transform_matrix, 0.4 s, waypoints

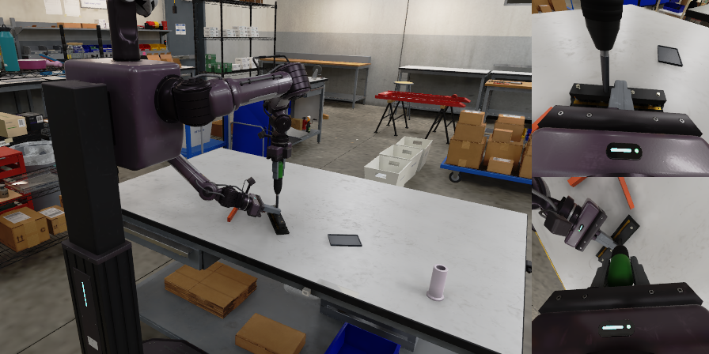R 561 -185 202, 0 1 -100, 100 0 0, 34. L 541 -197 55, 65 -67 -35, -72 -69 0, 0. Base. Camera -656 -905 719, 79 50 -35, 54 -84 2
right matrix: 0.000 1.000 0.002 0.561 1.000 0.000 0.009 -0.185 0.009 0.002 -1.000 0.202; gripper: 0.034
left matrix: 0.245 -0.721 0.648 0.541 -0.254 -0.693 -0.675 -0.197 0.936 0.001 -0.353 0.055; gripper: 0.000
base: 0.000 0.000 0.000

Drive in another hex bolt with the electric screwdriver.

right matrix: 0.002 1.000 0.004 0.561 1.000 -0.002 -0.001 -0.186 -0.001 0.004 -1.000 0.206; gripper: 0.018
left matrix: 0.260 -0.721 0.642 0.540 -0.273 -0.692 -0.668 -0.195 0.926 -0.002 -0.376 0.046
